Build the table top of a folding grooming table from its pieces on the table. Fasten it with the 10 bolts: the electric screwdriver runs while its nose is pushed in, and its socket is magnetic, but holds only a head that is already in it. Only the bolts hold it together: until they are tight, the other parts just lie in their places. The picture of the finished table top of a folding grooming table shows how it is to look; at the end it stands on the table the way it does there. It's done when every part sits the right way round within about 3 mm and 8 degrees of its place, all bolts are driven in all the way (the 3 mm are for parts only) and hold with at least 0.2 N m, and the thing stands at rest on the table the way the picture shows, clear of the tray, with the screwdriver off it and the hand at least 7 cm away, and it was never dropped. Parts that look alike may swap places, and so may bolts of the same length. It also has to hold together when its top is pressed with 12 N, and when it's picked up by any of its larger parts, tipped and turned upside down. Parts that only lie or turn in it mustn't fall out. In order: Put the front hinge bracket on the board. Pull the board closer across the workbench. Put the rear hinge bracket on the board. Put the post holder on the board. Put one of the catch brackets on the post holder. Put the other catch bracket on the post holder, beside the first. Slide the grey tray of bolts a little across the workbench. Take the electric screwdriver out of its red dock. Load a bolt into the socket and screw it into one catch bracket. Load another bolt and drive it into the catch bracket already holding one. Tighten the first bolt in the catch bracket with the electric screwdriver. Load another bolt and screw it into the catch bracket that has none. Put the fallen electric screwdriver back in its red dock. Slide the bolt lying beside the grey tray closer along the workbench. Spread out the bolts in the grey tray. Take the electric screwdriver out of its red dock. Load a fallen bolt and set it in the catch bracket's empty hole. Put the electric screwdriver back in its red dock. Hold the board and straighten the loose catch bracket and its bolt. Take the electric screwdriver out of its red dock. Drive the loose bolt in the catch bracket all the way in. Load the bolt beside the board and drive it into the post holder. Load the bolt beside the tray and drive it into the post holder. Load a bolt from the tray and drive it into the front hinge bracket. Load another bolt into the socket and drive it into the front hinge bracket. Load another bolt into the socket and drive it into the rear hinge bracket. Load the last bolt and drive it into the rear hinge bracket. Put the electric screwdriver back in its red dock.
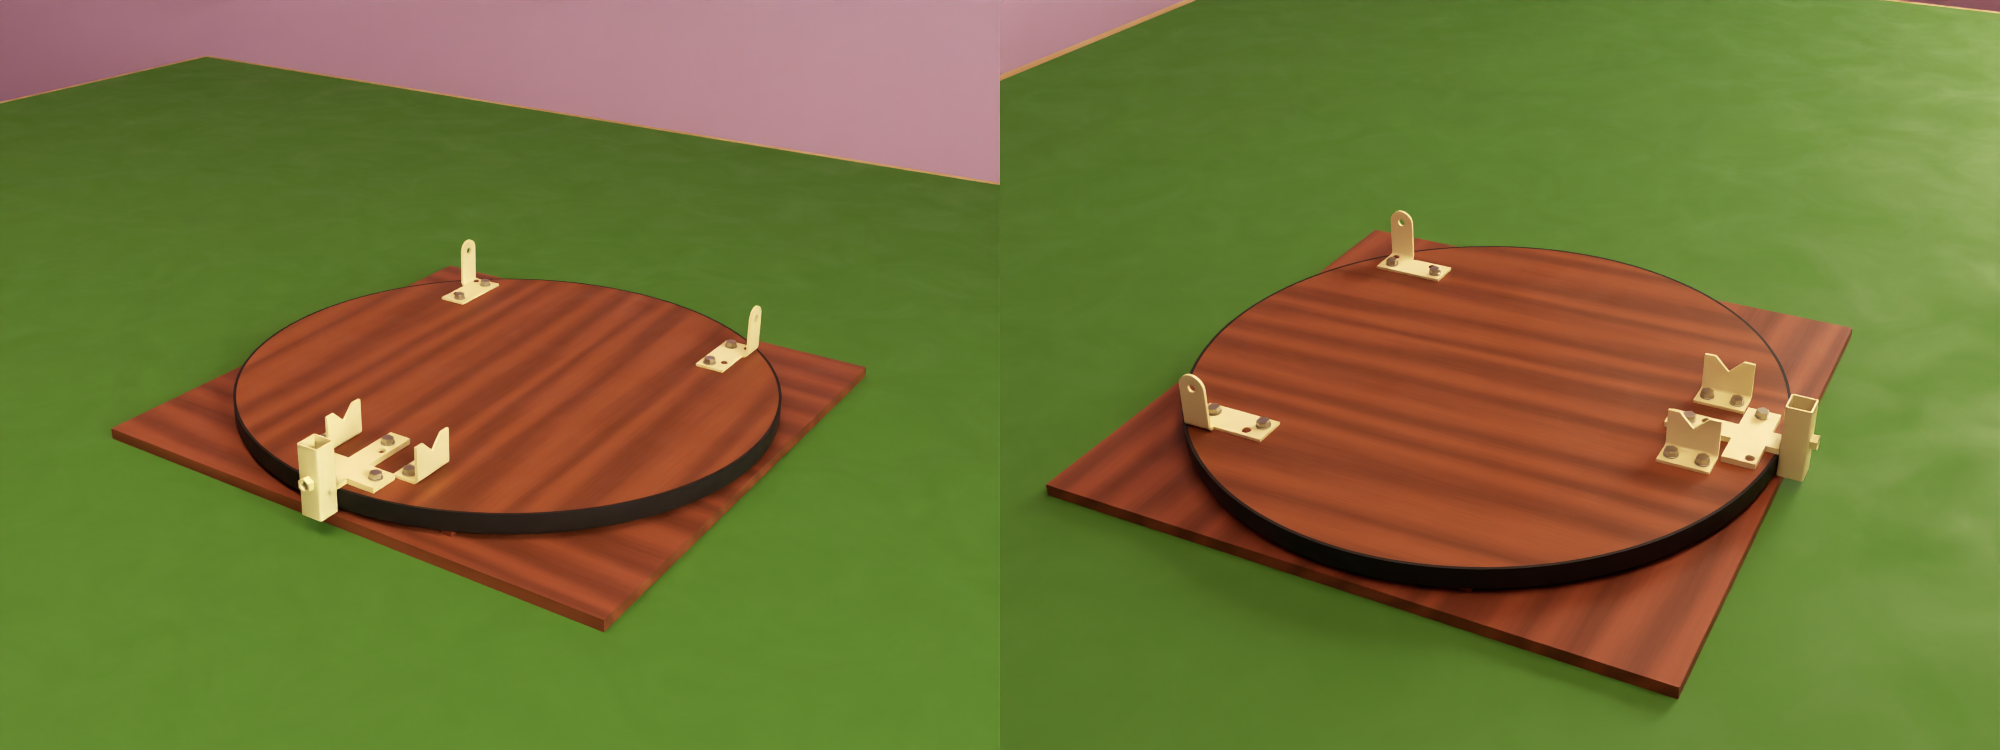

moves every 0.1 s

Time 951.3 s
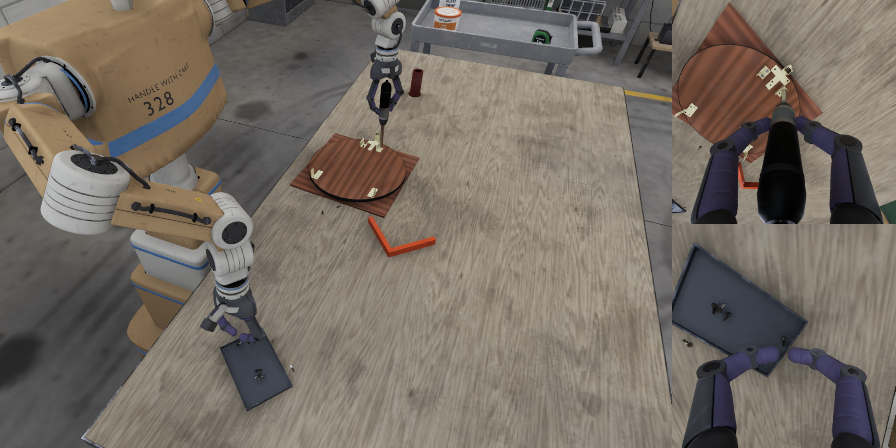C545 R448697368492599487412499547008t500487630i500512630e412594364 L533663536503600494591500541023t500519645i500480646e484577567

L498498500
L498499500
L498500500
L498500500
hold
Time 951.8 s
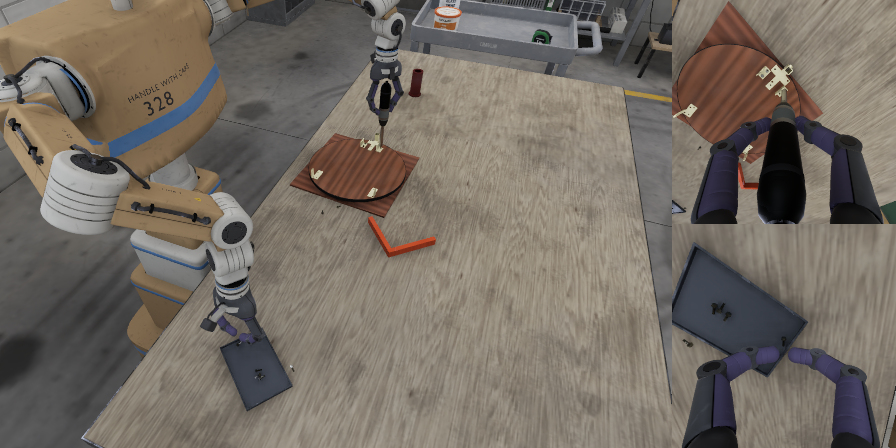C545 R448697368492599487412499547008t500487630i500512630e412594363 L533663536503600494591500541023t500519645i500480646e484577567

L498499500
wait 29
L498498500
L499496500
L499495500
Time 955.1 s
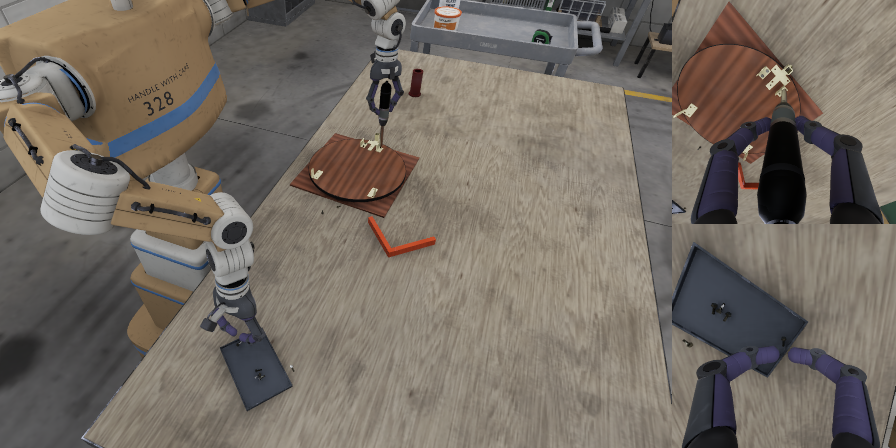C545 R448697368492599487412499547008t500487630i500512630e412594364 L533663536503600494591500541023t500519645i500480646e484577567

hold
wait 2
L498499500
L498500500
L499500500
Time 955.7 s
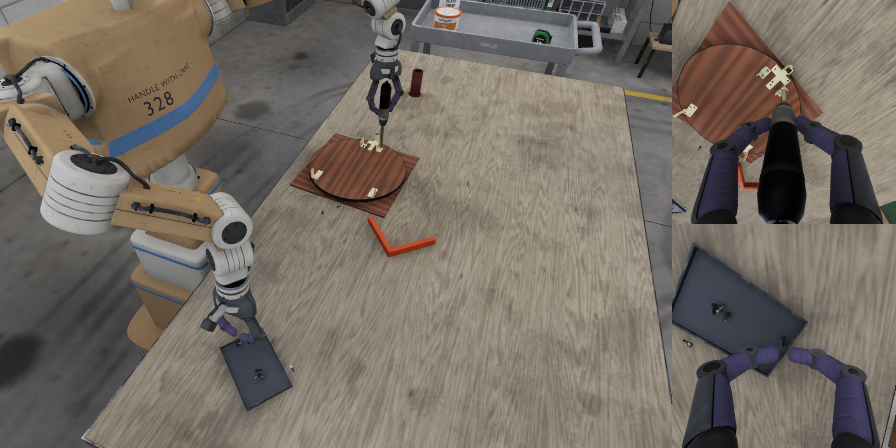C545 R448697368492599487412499547008t500487630i500512630e412594363 L533663536503600494591500541023t500519645i500480646e484577567

hold
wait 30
L498499501
hold
L499500501
